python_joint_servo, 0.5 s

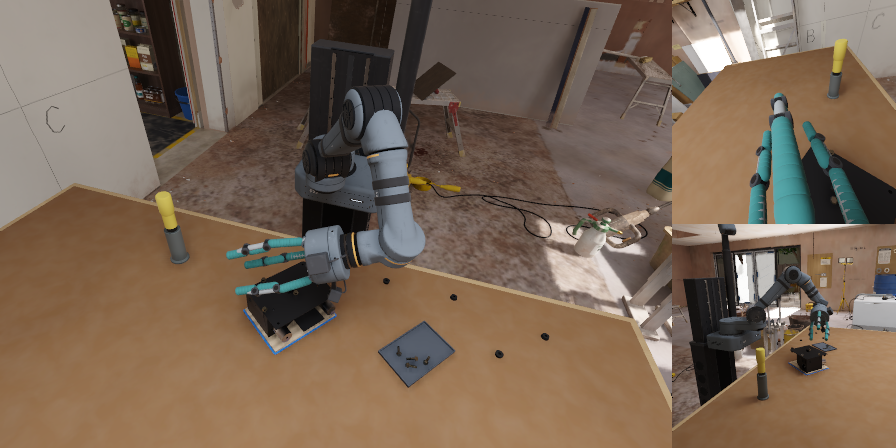R joints -8 -27 38 106 -94 105 85, 581 -32 198, 22 -92 -33, -82 -36 45, 64. Torso joints 641. Base. Camera 999 224 704, -76 -16 -63, -26 96 8
arm.servo_j([-0.147, -0.474, 0.662, 1.846, -1.644, 1.833, 1.485])
arm.gripper.move(0.064)
torso.move(0.641)
base.move(0.000, 0.000, 0.000)

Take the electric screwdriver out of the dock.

arm.servo_j([0.115, -0.495, 0.297, 1.871, -1.399, 1.577, 1.271])
